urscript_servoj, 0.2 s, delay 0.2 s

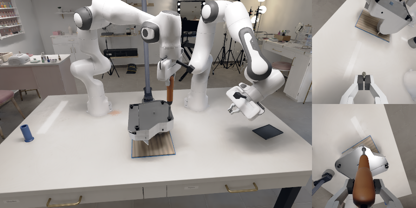R joints 32 11 17 98 -3 71 -11, 482 92 379, 0 1 -100, 86 -50 0, 35. L joints -54 3 28 142 45 69 58, 458 420 189, 0 -76 -65, -91 -26 31, 2. Camera 1289 -27 695, -88 6 -47, 7 100 -2
servoj([0.5537, 0.1884, 0.2884, 1.7133, -0.0511, 1.2408, -0.1923]) # right
rq_move(145) # right
servoj([-0.9452, 0.0607, 0.4934, 2.4747, 0.7920, 1.2097, 1.0182]) # left
rq_move(248) # left

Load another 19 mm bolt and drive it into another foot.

servoj([0.5532, 0.1880, 0.2885, 1.7138, -0.0494, 1.2400, -0.1933]) # right
rq_move(176) # right
servoj([-0.8820, 0.0449, 0.5447, 2.4757, 1.0231, 1.3721, 0.8562]) # left
rq_move(240) # left
